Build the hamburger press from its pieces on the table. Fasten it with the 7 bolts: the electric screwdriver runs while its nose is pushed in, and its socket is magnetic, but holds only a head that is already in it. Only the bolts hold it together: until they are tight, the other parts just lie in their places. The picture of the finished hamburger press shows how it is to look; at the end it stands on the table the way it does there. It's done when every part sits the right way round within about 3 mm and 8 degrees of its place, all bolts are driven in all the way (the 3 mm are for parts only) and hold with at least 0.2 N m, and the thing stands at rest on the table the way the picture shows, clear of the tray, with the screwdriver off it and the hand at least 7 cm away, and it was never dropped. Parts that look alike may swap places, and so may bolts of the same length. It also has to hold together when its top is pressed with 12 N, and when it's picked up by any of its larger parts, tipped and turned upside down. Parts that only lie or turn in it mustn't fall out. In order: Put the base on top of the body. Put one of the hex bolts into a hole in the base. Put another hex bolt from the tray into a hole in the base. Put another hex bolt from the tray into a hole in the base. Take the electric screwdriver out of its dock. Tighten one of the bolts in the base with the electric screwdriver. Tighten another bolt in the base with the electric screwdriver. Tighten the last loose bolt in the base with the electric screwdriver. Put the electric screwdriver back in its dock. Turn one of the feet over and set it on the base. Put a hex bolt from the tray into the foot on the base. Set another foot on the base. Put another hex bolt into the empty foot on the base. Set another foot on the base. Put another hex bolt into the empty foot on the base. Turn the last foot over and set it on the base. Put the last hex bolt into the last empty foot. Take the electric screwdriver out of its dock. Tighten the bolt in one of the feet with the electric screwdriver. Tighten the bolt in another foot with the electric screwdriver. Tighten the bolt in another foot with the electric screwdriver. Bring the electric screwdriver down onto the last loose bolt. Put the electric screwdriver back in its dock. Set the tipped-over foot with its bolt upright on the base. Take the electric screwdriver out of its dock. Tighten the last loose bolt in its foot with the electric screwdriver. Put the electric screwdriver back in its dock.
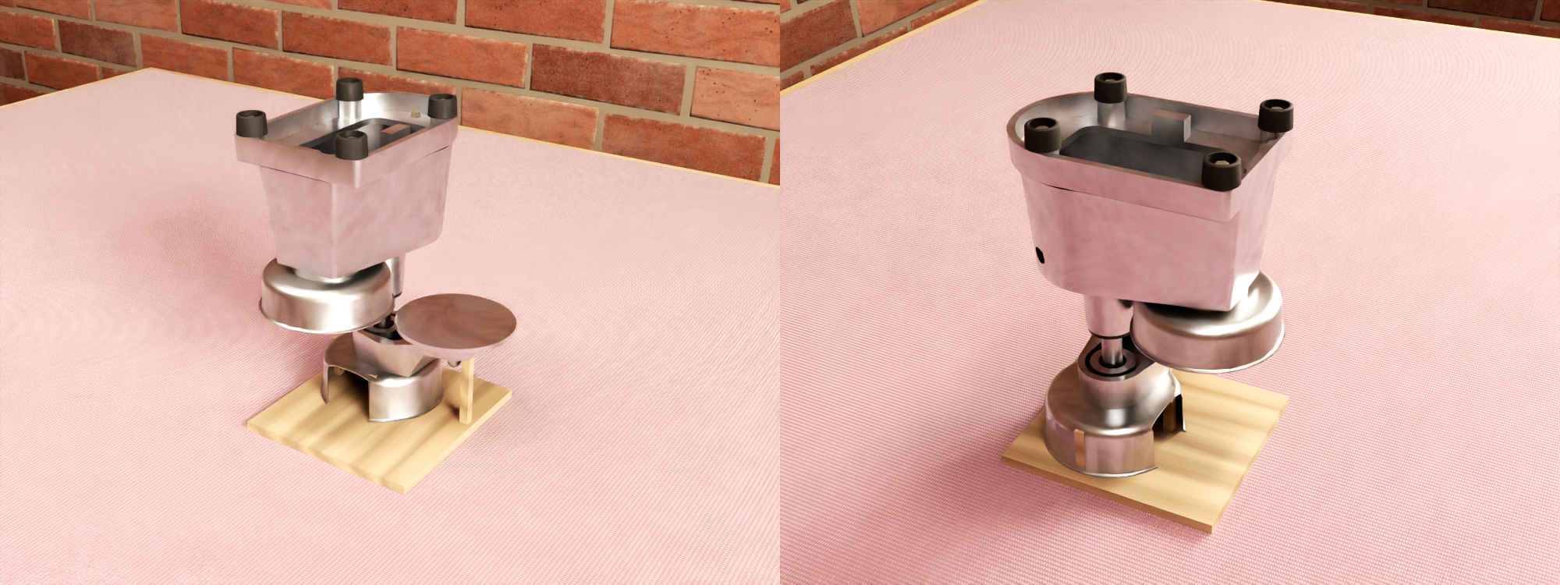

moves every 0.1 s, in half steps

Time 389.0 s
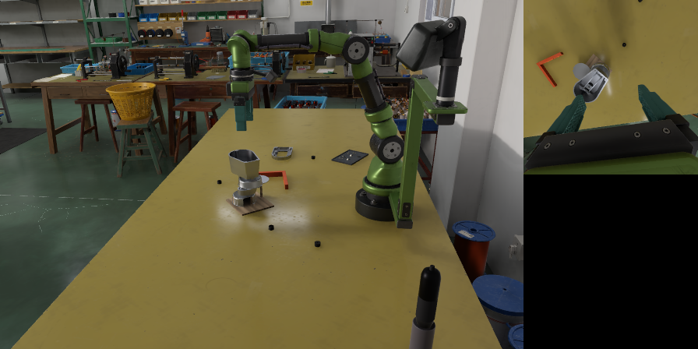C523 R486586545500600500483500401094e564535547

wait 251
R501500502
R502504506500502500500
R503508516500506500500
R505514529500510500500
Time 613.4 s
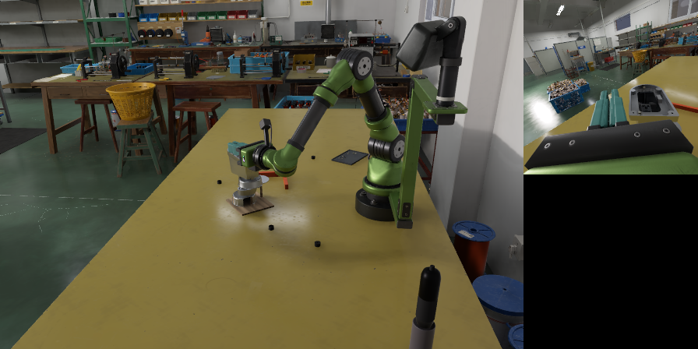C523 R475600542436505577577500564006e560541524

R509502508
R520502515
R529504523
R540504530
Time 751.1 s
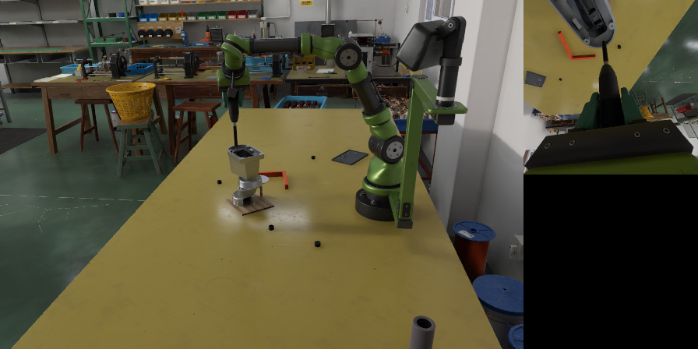C523 R476578581490582556401500483037e559537542

R510470490
R518472475502502499500
R531480459
R544486446500504500500
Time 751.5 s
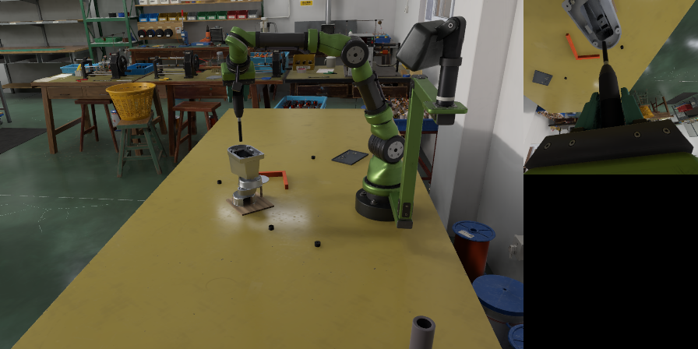C523 R481572574491582557401501484037e562536541

R551490439500506500500
R551492439500506500500
R546494445
R533496458499504498500
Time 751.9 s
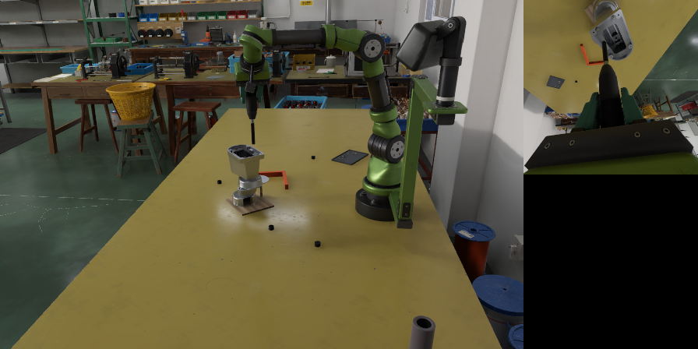C523 R491571563493582557401500487037e572533540

R521498472
R511498486500502500500
hold
hold
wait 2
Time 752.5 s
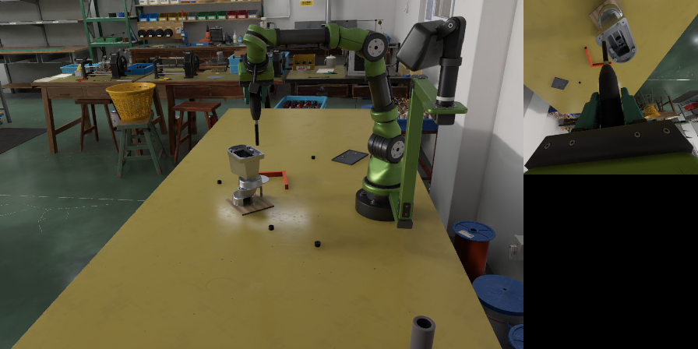C523 R494571559494582557401500489037e573532540

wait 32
R500500500
R500502500
R500506500
R500510500
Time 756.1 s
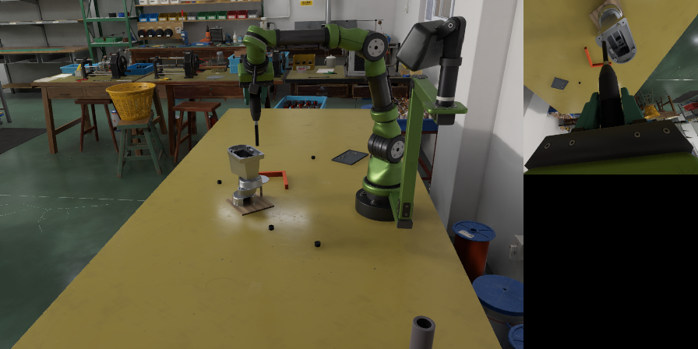C523 R494571559494582557401501489037e573532540

R499514498
R499516498
R499518498
R502516499
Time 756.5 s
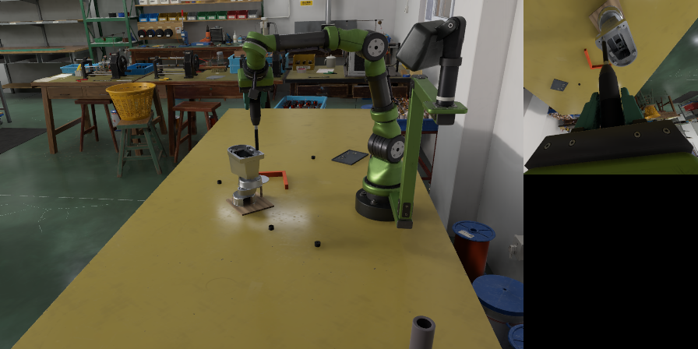C523 R494575559494582557401501489037e573532540

R500512500
R500506500
R500504500
hold
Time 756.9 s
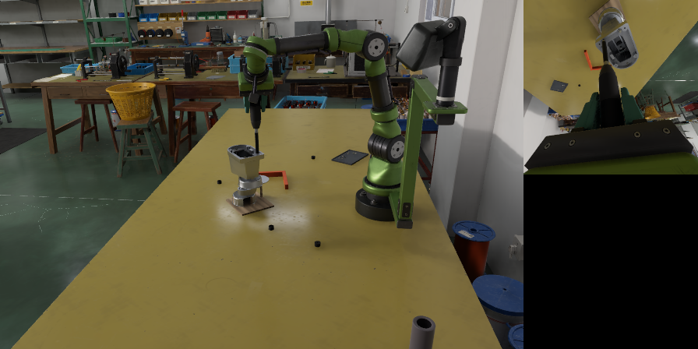C523 R494577559494582557401501489037e574532540

hold
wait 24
R502500499
R502506499
R499510498
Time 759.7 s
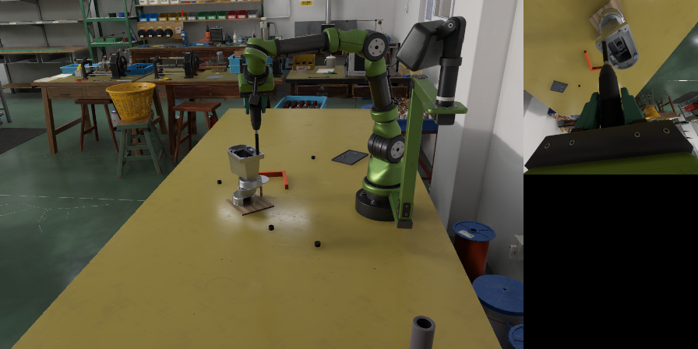C523 R494578559494582557401500489037e574532541

R500510500
R500512500
R500510500
hold
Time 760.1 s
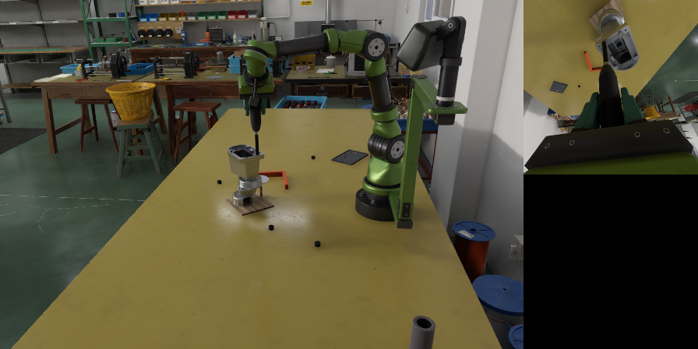C523 R494579559494582557401501489037e574532540

R500508500
hold
R500508500
R500510500
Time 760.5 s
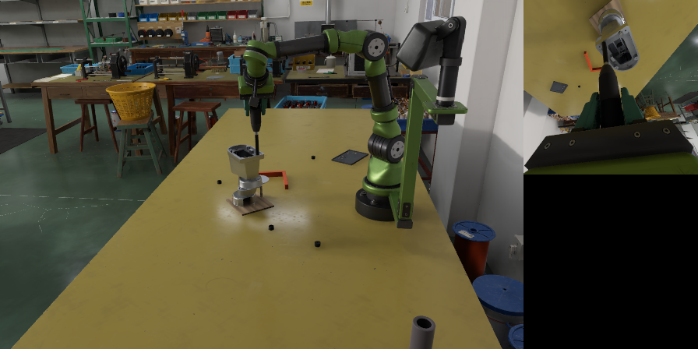C523 R494580559494582557401501489037e574532540

hold
hold
R500508500
hold
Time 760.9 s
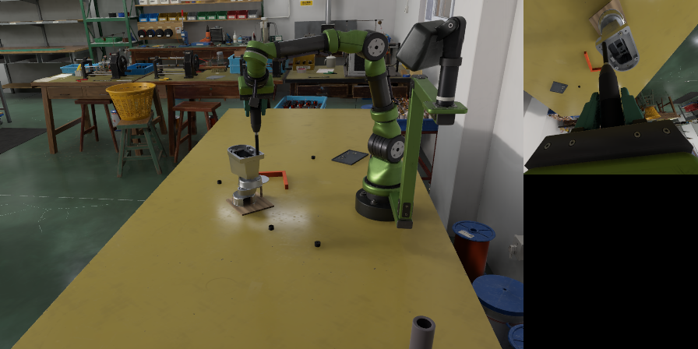C523 R494580559494582557401501489037e574532540

hold
hold
R500508500
R500510500
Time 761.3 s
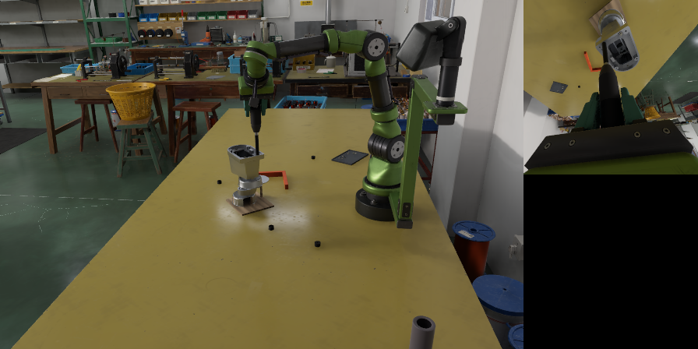C523 R494580559494582557401501489037e574532540

hold
hold
hold
hold
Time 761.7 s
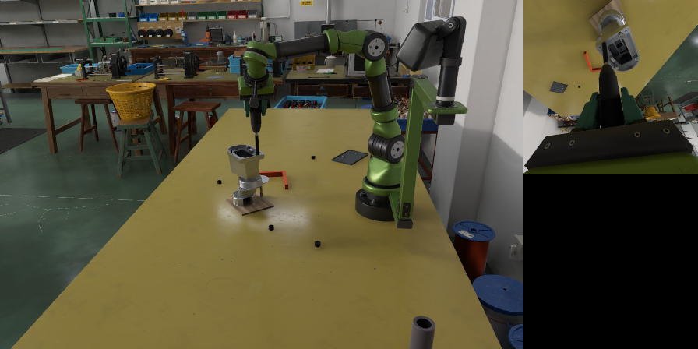C523 R494580559494582557401501489037e574532540

R500510500
hold
hold
hold
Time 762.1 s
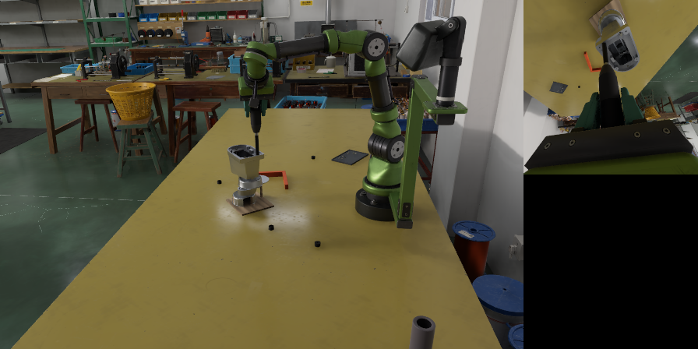C523 R494580559494582557401501489037e574532540

hold
hold
hold
hold
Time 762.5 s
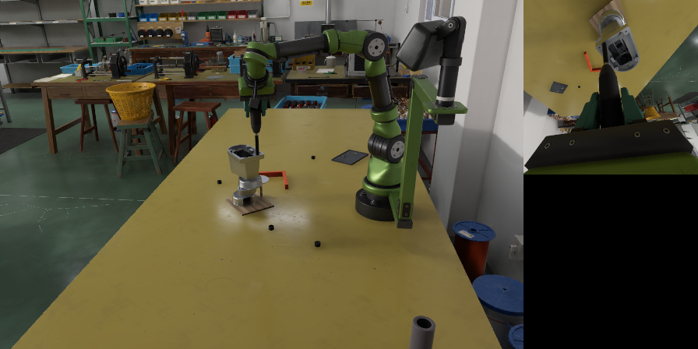C523 R494581559494582557401501489037e574532540

Re499500508
hold
hold
hold
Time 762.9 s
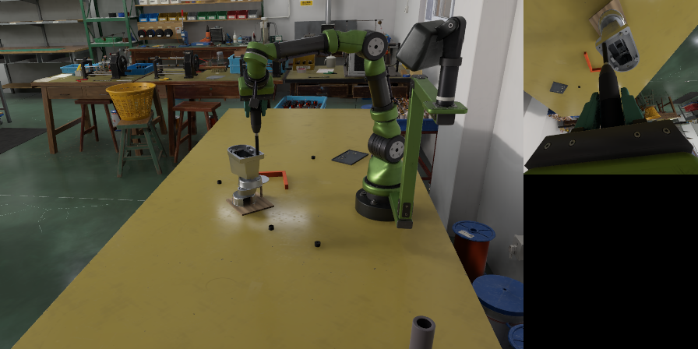C523 R494581559494582557401500489037e573532542

hold
R500510500
hold
hold
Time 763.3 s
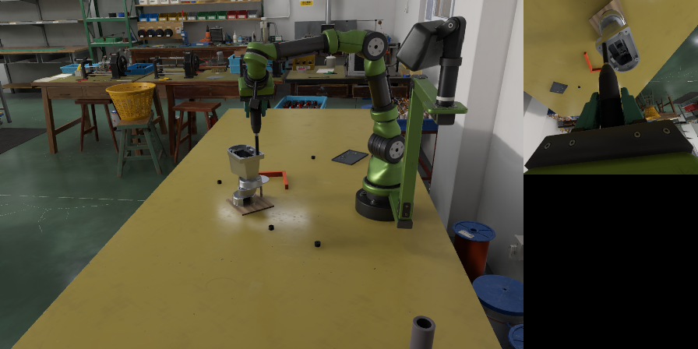C523 R494581559494582557401501489037e573532542

hold
hold
R500510500
hold
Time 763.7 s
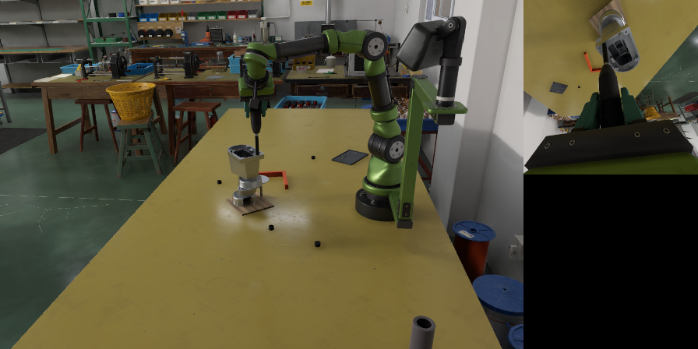C523 R494581559494582557401501489037e573532542

hold
hold
hold
R500510500
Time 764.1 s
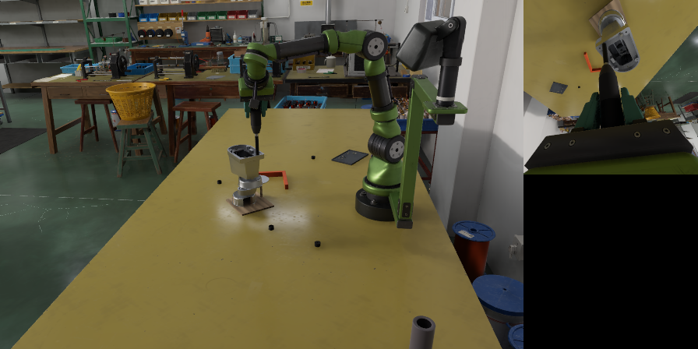C523 R494581559494582557401501489037e573532541

hold
R500510500
hold
hold
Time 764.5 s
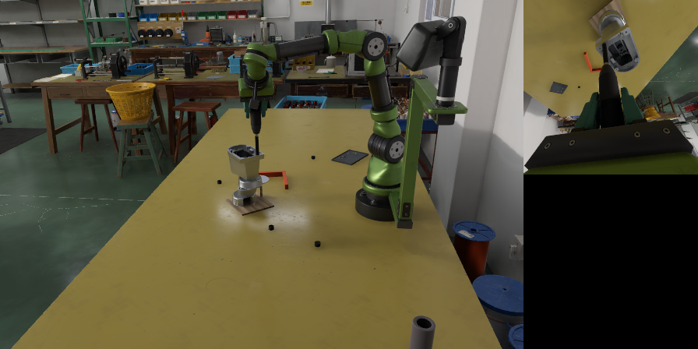C523 R494581559494582557401501489037e573532541

hold
hold
hold
hold
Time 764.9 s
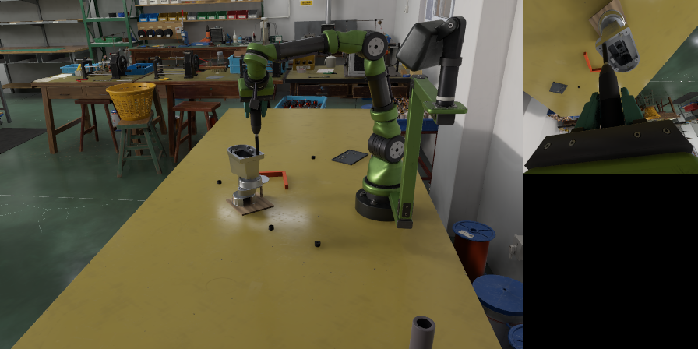C523 R494581559494582557401501488037e573532541

hold
hold
hold
R500510500
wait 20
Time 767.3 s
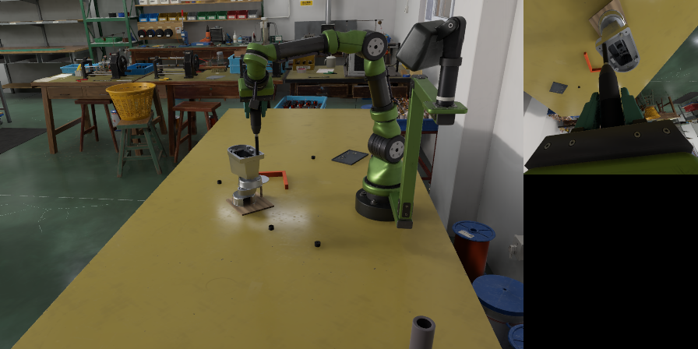C523 R494581559494582557401501489037e573532541

hold
hold
hold
hold
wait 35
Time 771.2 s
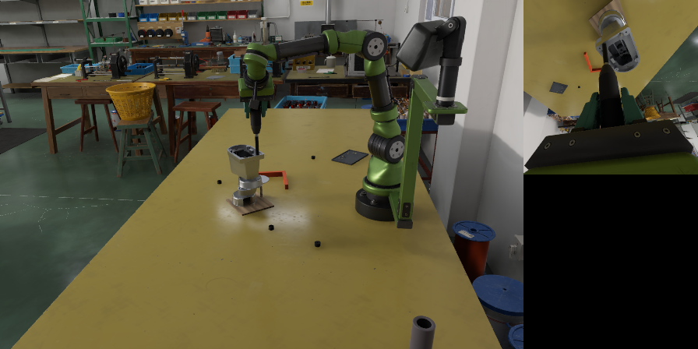C523 R494581559494582557401501489037e573532541

hold
R500508500500498500500
R500504500500496500500
R500502500500494500500
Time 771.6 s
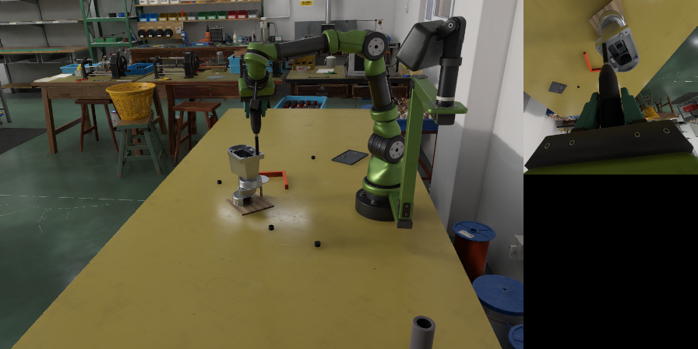C523 R494581559493582557401501487037e574532542

R500500500500494500500
R500496500500494500500
R500494500
R500490500500498500500
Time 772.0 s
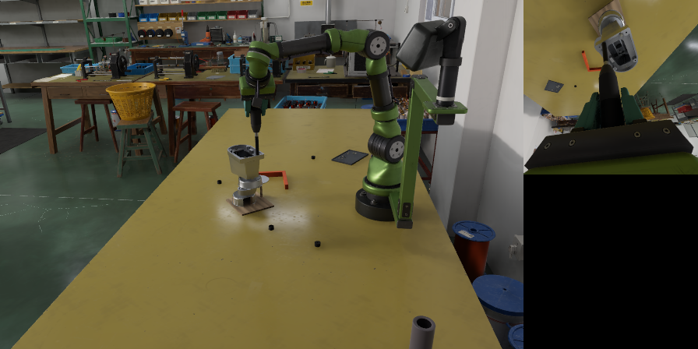C523 R494580559491582557401500483037e575532542

R500482500
R500476500
R492474496
R482472491500502500500
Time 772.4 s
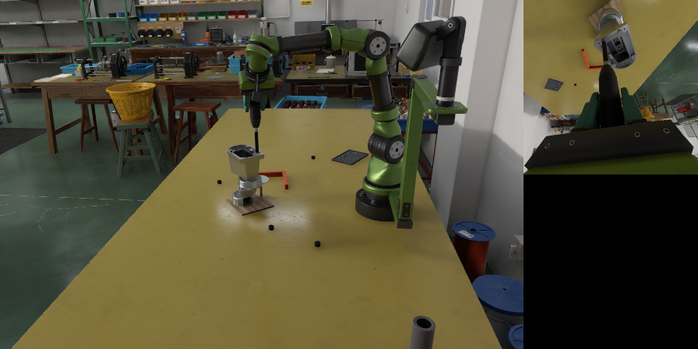C523 R493576558490582556401500483037e574532542

R472474484500506500500
R465478479500508500500
R468486482500506500500
R476492486501504502500
